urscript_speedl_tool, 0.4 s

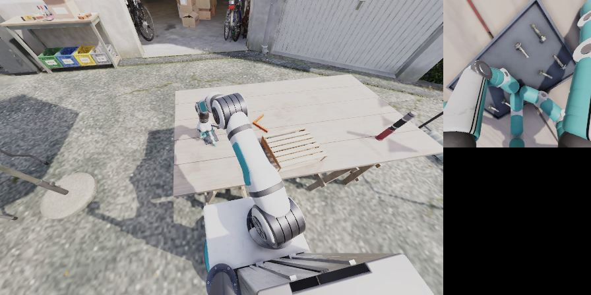R -108 811 678, 0 100 0, -95 0 -31, 6, tips 0 -10 131, 104 -34 136, 7 9 131, -7 9 131, -106 -34 135. Base. Head -11 55. Camera 1573, 0 82 58, 100 0 0

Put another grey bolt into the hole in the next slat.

speedl(in_tool([-0.001, 0.002, -0.041, 0.08, -0.01, -0.01]), a=5)
rq_move(251)
set_thumb([0.000, 0.000, 0.000])
set_index([-0.006, 0.002, 0.005])
set_middle([0.000, 0.000, 0.000])
set_ring([0.003, -0.003, -0.001])
set_little([0.000, 0.000, 0.000])
set_base([0.000, 0.000, 0.000])
set_head([0.00, 0.00])
